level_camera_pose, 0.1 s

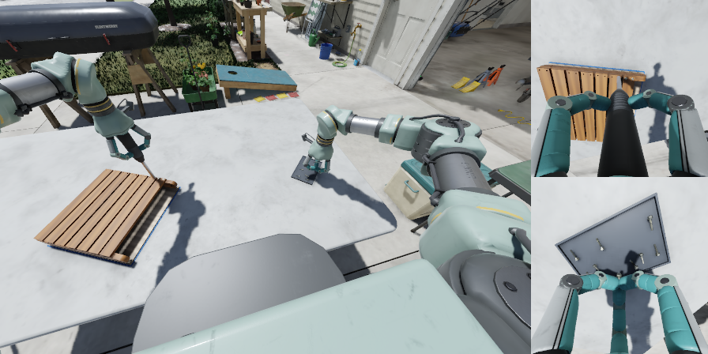R 212 566 509, 0 100 0, 99 0 15, 0, tips 0 -8 133, 7 4 133, -6 3 131. L -439 404 446, 0 100 1, 91 -1 41, 28, tips 0 22 132, 17 -12 132, -21 -11 132. Base. Head -15 50. Camera 1356, 0 77 64, 100 0 0
R553641377500600500599500515000t500500500i500500500m500500500 L390601361500600501591499541028t500500500i500500500m500500500 B500500500 E500500

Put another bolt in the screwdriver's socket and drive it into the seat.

R553642377500600500599500515000t500503498i496494495m504498497 L390607361500600500591500541013t500483489i479514481m523513483 E501500
